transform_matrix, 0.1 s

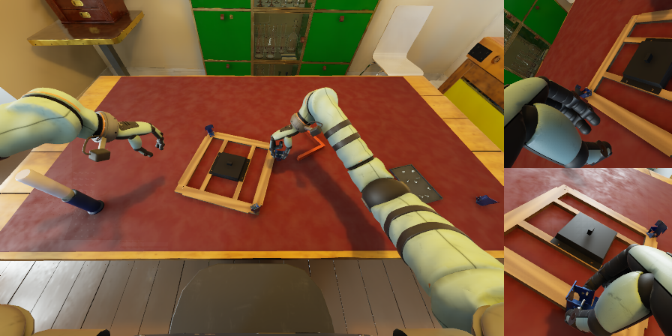R 521 -93 77, -40 0 -92, 26 96 -11, 9, tips 13 24 104, 13 53 105, 6 38 53. L 471 275 172, 0 0 -100, -82 57 0, 19, tips 13 -23 105, 18 -55 105, 4 -56 105. Base. Head 0 46. Camera 169 1 540, 55 0 -84, 0 -100 0
right matrix: -0.880 0.262 -0.396 0.521 0.284 0.959 0.002 -0.093 0.380 -0.111 -0.918 0.077; gripper: 0.009; thumb: 0.013 0.024 0.104; index: 0.013 0.053 0.105; middle: 0.006 0.038 0.053
left matrix: -0.570 -0.822 -0.003 0.471 -0.822 0.570 -0.003 0.275 0.004 0.000 -1.000 0.172; gripper: 0.019; thumb: 0.013 -0.023 0.105; index: 0.018 -0.055 0.105; middle: 0.004 -0.056 0.105
base: 0.000 0.000 0.000
head: -0.002 0.802

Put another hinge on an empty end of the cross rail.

right matrix: -0.898 0.377 -0.226 0.537 0.404 0.911 -0.086 -0.092 0.174 -0.168 -0.970 0.076; gripper: 0.000; thumb: 0.014 0.037 0.101; index: 0.015 0.041 0.101; middle: 0.006 0.037 0.053
left matrix: -0.569 -0.822 -0.002 0.471 -0.822 0.569 -0.003 0.275 0.004 0.000 -1.000 0.172; thumb: 0.013 -0.024 0.105
head: -0.004 0.802
